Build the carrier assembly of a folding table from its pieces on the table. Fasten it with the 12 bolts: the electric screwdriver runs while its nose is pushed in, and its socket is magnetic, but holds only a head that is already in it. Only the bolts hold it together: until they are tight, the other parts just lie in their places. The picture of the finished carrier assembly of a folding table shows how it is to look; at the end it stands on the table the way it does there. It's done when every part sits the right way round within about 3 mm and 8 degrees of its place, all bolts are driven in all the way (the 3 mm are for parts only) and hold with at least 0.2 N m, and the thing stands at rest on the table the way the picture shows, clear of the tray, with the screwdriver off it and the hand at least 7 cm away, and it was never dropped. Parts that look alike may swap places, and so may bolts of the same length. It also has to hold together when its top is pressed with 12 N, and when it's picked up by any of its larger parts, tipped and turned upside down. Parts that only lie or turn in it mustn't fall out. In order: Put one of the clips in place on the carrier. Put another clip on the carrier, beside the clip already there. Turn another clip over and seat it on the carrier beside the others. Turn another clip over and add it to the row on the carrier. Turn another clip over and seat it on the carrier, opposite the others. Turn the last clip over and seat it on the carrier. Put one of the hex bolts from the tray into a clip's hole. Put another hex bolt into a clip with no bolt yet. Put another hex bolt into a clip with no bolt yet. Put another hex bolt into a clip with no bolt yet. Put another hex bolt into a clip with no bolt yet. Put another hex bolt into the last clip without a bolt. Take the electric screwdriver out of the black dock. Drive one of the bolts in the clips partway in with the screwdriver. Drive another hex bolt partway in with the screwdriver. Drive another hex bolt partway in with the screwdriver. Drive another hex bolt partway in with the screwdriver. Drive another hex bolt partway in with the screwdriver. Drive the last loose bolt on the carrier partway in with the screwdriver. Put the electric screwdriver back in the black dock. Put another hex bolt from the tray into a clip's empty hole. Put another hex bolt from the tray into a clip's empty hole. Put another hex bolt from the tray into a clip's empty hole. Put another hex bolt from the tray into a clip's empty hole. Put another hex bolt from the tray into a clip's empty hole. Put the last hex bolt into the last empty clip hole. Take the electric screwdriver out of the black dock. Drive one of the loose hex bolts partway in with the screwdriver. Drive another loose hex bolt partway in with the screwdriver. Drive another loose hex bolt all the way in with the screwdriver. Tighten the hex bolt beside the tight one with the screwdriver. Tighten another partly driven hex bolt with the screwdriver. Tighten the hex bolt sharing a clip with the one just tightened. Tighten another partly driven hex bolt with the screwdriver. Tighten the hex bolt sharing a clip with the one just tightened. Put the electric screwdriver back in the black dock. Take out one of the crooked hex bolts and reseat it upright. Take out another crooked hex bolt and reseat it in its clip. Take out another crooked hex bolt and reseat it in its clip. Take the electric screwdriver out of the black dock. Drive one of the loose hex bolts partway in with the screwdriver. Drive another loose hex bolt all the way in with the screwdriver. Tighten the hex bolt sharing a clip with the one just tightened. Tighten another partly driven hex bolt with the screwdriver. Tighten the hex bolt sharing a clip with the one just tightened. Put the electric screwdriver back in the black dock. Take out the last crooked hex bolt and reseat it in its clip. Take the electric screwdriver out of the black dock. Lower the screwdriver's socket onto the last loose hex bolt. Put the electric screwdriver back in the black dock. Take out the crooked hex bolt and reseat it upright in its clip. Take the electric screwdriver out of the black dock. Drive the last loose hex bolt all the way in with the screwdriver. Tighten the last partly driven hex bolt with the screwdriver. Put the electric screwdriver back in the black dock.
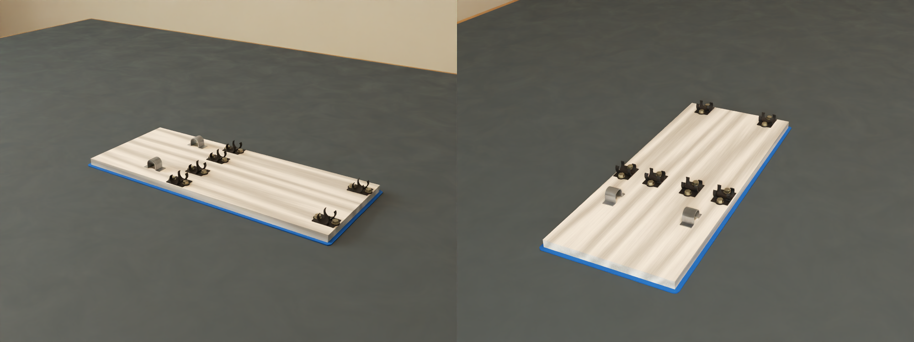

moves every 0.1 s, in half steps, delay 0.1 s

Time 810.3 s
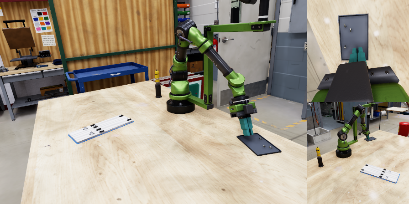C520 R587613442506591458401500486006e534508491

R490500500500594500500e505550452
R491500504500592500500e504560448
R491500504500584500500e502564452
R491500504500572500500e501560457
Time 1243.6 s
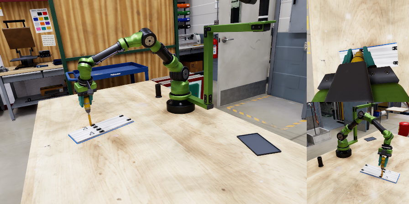C520 R403587504474592531576500565033e489511505

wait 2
R500502500502500499500
R499502498
R498502494506502498500
R495502489512502496500
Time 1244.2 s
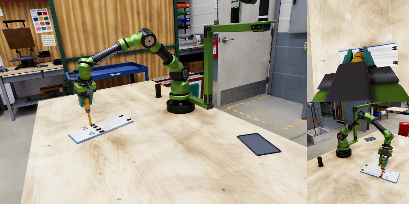C520 R403587504475591532576499564033e489512504

R494502485516500495500
R493502483518500494500
R492504481520502493500
R492504481520502493500
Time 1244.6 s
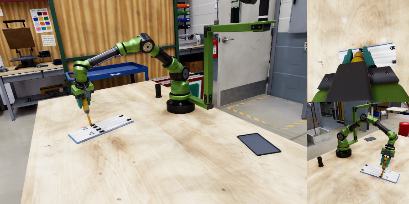C520 R401587501479588543577487563033e485521499

R492506481520500493500
R492506481520498493500
R492508481520498493500
R493508483518500494500
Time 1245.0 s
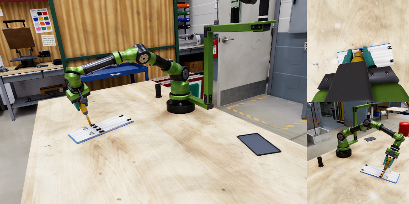C520 R400588496484582556575474560033e479533495

R494508485516500495500
R495508486514498495500
R496508491509498496500
R498506497506500498500
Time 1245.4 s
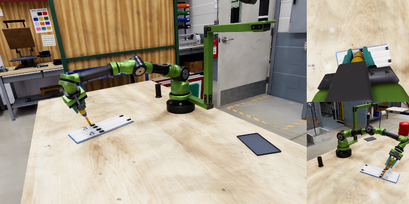C520 R399589493487575565573464557033e474545494

R498502501
R498494501500500500500
R500486503
R501478502
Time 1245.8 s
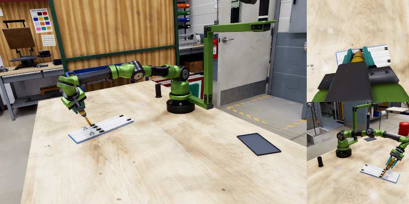C520 R398588493487575565573463557033e473546495

R502478503498500501500
R505484506494500502500
R512488516488502504500
R520490525481502508500
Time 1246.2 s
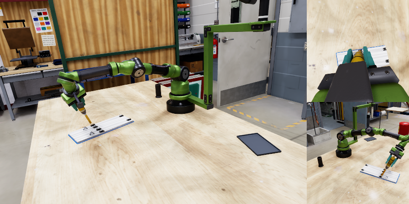C520 R399585494486576563574465558033e477538494

R529492533475502510500
R533494538471502511500
R533496543468502511500
R532498541470500509500
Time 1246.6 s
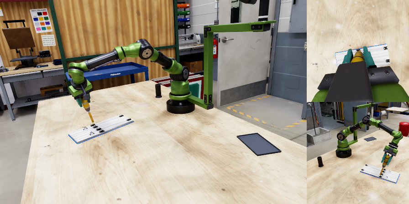C520 R405583501481586548577483562033e489515500

R529500536476500508500
R522500526482500506500
R515500517488500504500
R506500508494500502500
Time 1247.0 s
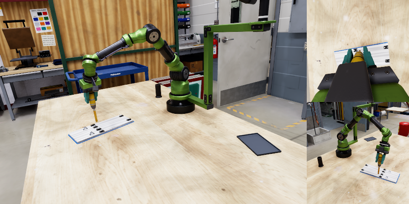C520 R410583508475591533577498563033e496505508

R502498503
hold
hold
hold
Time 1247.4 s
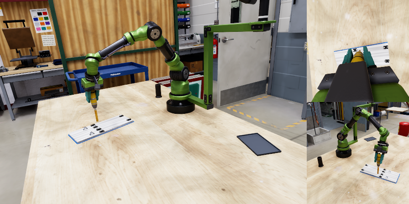C520 R411583509475592531577499563033e496504509

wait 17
R499500498
R497500500
R496500498
R496500498
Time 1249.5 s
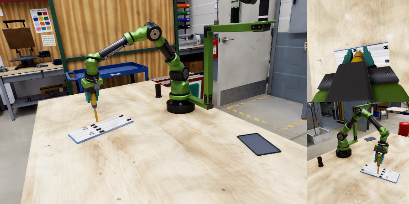C520 R410584509475592531577499563033e496505508

R495502496
R493500497
R494500499
R494500499500502500500
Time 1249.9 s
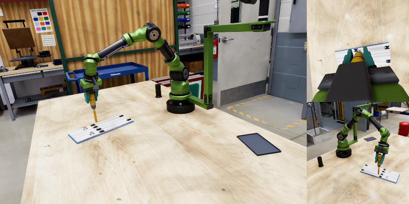C520 R409584508475592532577499563033e495506508

R496500498
R496500498
R494500499
R495502496
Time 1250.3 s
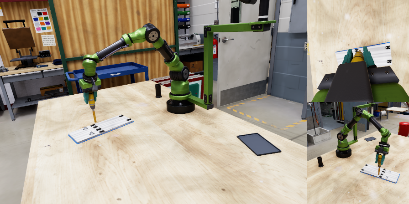C520 R408584508475592532578499563033e494507507

R495502496
R496500498
R494500499500502500500
R494500499
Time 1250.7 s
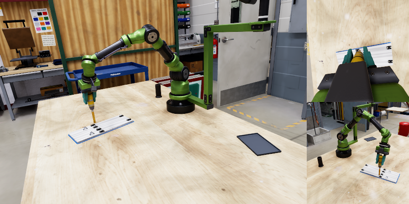C520 R407585507476592532578499562033e493508507

R496500498
R499502498
R500504500
R500506500
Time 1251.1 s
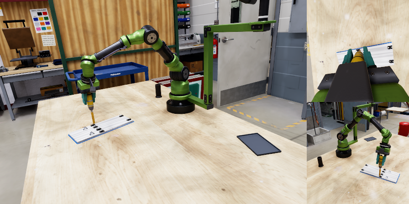C520 R406585507476592532579499562033e492508506

R500506500
R500504500
R500504500
R500506500
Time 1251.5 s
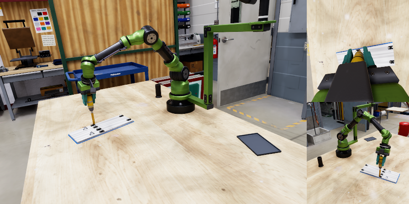C520 R406586507476592532579499562033e492508506

R500508500
R501510502
hold
R500508500
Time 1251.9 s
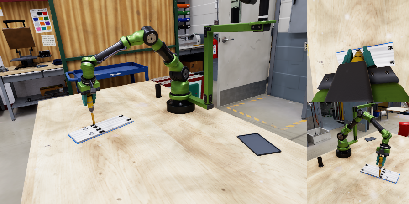C520 R406587507476592532578499562033e492509506

hold
R500502500
hold
hold
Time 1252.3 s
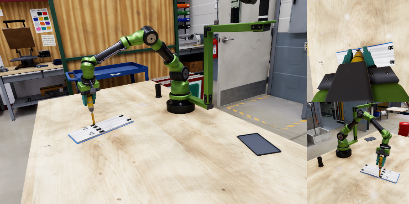C520 R406587507476592532579499562033e492509506

hold
hold
hold
hold
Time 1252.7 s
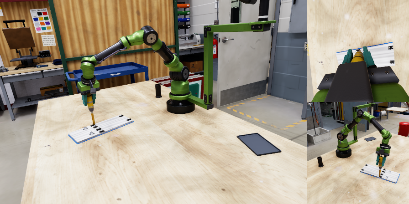C520 R406587507476592532579499562033e492509506

hold
hold
hold
hold
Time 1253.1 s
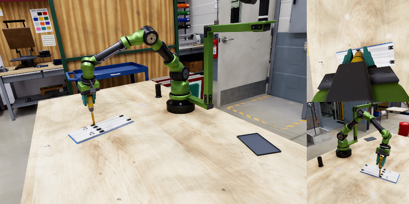C520 R406587507476592532579499562033e492509506

hold
hold
hold
hold
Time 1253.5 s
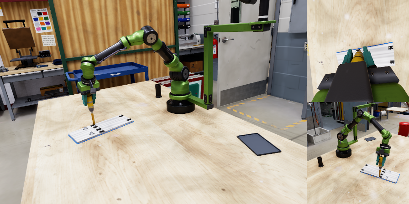C520 R406587507476592532579499562033e492509506

hold
R501506502
R501510502
R500510500
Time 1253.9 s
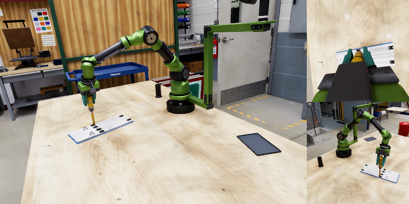C520 R406587507476592532579499562033e492509506

R500510500
hold
hold
hold
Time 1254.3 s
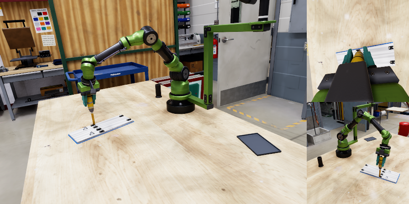C520 R406588507476592532578499562033e492509506

hold
hold
hold
R500508500
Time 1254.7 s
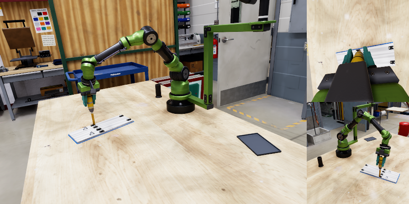C520 R406588507476592532578499562033e492509506

hold
hold
R501508502
hold
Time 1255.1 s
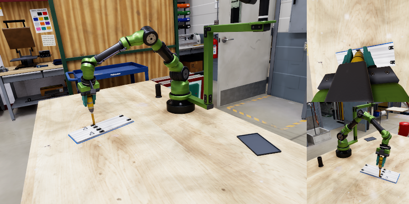C520 R406588507476592532578499562033e492509506

hold
hold
hold
hold
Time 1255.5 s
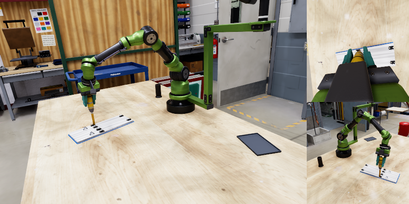C520 R406588507476592532578499562033e492509506

R500506500
R500504500
R500502500
R501500502
R501500502
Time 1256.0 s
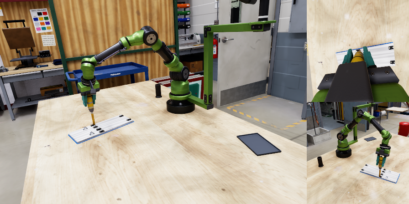C520 R406587507476592532578499562033e492509506

hold
hold
hold
hold
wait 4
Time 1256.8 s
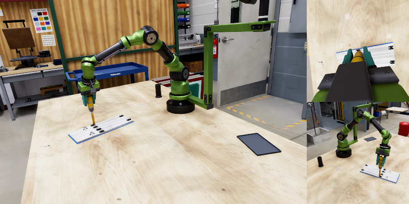C520 R406587507476592532578499562033e492509506

hold
hold
hold
hold
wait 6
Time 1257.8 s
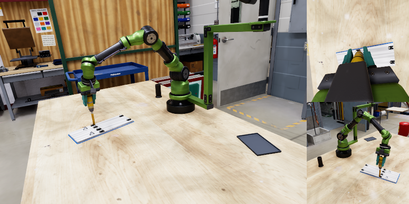C520 R406587507476592532579499562033e492509506

hold
hold
hold
hold
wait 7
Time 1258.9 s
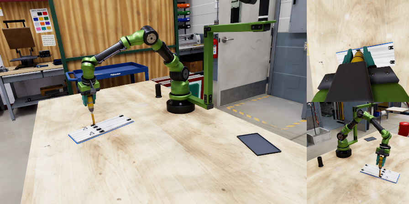C520 R406587507476592532579499562033e492509506

hold
hold
hold
hold
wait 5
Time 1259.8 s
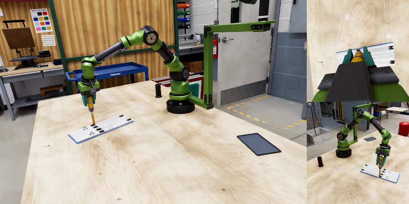C520 R406587507476592532579499562033e492509506

hold
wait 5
R501502502500500500500
R503502500498500501500
R505502504496500505500
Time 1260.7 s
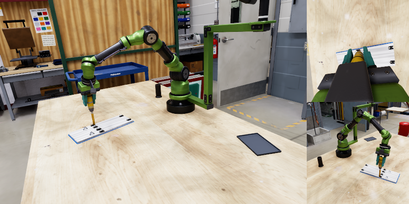C520 R406587507475592531578500562033e492508507

R509502506493500507500
R513504511491500511500
R515504511488500514500
R517504513486500515500
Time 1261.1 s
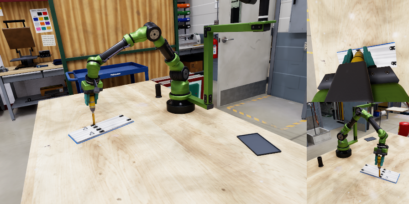C520 R409588509467591525578511562033e497503510

R518506514486500515500
R518506514487500517500
R518508514486502515500
R515508514486502515500
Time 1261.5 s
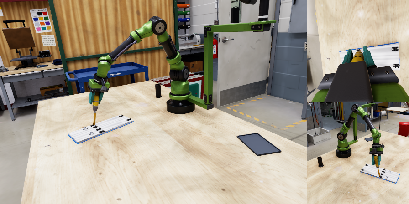C520 R413588512455588515575528560033e504497515

R515508514486500515500
R513508511489500513500
R510508507491500509500
R506506505496500505500
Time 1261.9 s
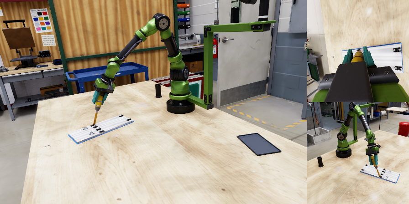C520 R415590515446584508572541557033e508495519

hold
R500498500
R500490500
R500484500500500500500
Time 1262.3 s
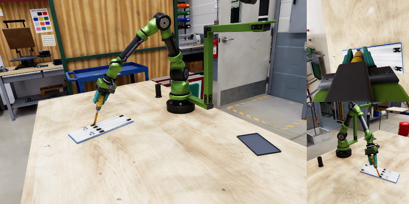C520 R416589515446584508571541557033e509494519

R498478501
R498480501
R499486498
hold
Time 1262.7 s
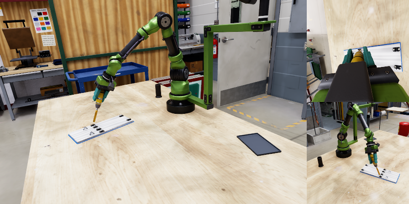C520 R416586515446584507571542556033e510493521

R500498500
hold
hold
R500498500
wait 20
R500494500
R500486500
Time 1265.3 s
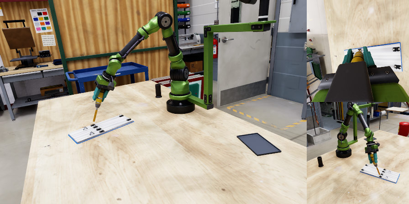C520 R416585515446584507571542556033e510493521

R501472502
R502462503
R507466520500502497500
R514476539502502496500
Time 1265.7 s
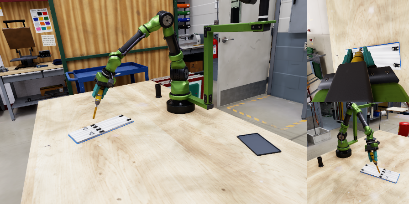C520 R416579516446584507571542556033e514491525

R519482568504500495500
R524482588503502493500
R531484601504504492500
R535484603504504492500
